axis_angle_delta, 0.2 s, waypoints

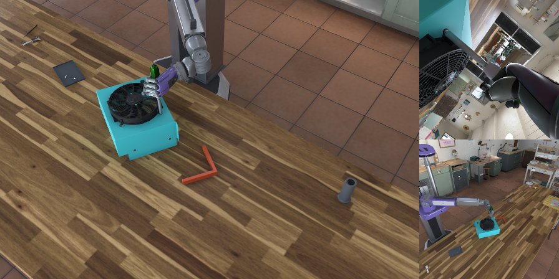R 724 443 266, 43 -90 -10, 89 44 -11, 0, tips 35 64 102, 19 32 74, 5 29 74, -8 26 68, -20 29 65. Base. Camera 1497 1298 1344, -52 -37 -77, -59 81 0

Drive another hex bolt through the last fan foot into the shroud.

position: 0.0 0.0 -0.2; rotation: -0.99 -0.14 0.03 0.6; thumb: -0.1 0.2 -0.1; index: 0.0 -0.1 -0.2; ring: 0.0 0.0 0.0; little: 0.2 0.1 -0.6
base: 0.0 0.0 0.0
